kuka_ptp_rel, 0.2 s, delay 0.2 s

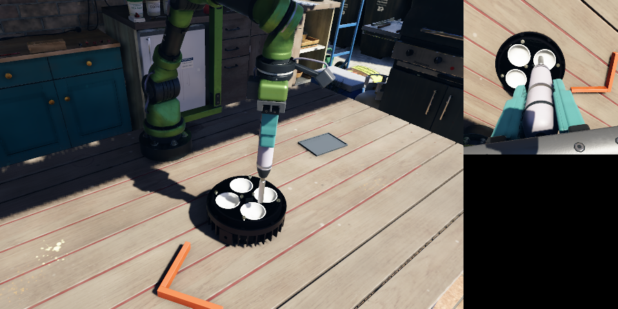R joints -7 24 -9 71 -28 102 101, 463 6 271, 0 1 -100, 71 -71 0, 32. Camera 861 -393 590, -66 51 -55, 59 80 4

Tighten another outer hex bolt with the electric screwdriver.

PTP_REL {A1 1.86, A2 0.00, A3 -0.59, A4 0.35, A5 0.42, A6 -0.40, A7 -2.26}
GRIP(0.3)
